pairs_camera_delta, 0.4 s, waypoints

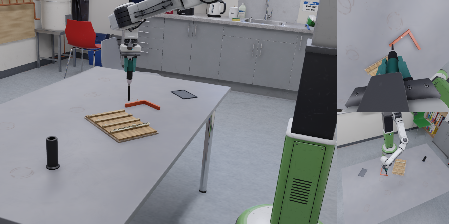R -195 -215 1976, -6 94 34, 97 -2 25, 30. Base. Camera 682, 7 -94 -34

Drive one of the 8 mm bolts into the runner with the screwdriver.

position x=+2 y=-18 z=-44 rotation rx=+0.2 ry=-1.9 rz=-0.6 grip=-30
